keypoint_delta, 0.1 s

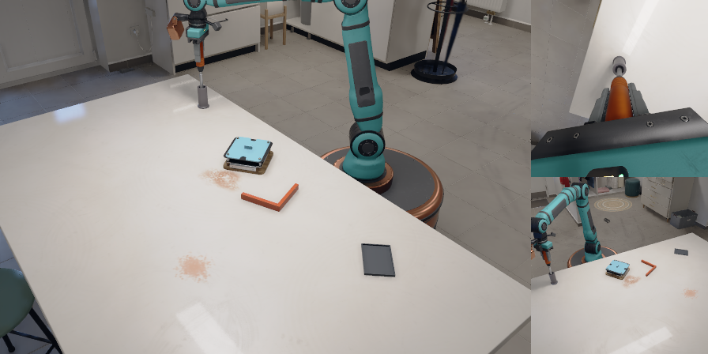R -254 721 1869, -2 100 0, -23 -1 -97, 31. Base. Camera 1691, 0 57 82, 100 0 0

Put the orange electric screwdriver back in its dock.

R501540500492500469506500530 B500500500
